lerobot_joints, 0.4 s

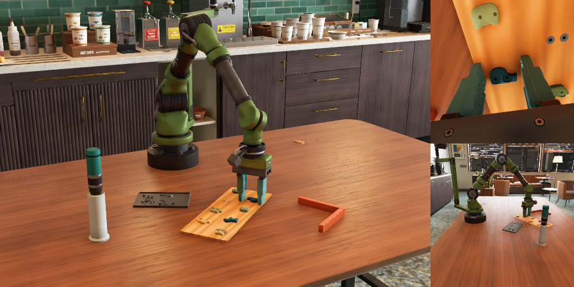R joints 48 35 13 105 -24 48 -124, 333 -260 20, 0 0 -100, -99 13 0, 44. Camera 664 -1599 605, -29 91 -30, 95 31 0
{"j1.pos": 48.1, "j2.pos": 35.3, "j3.pos": 12.8, "j4.pos": 104.7, "j5.pos": -23.7, "j6.pos": 47.9, "j7.pos": -124.5, "grip.pos": 47}

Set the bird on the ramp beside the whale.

{"j1.pos": 47.5, "j2.pos": 32.6, "j3.pos": 13.3, "j4.pos": 106.1, "j5.pos": -23.6, "j6.pos": 49.4, "j7.pos": -124.1, "grip.pos": 65}
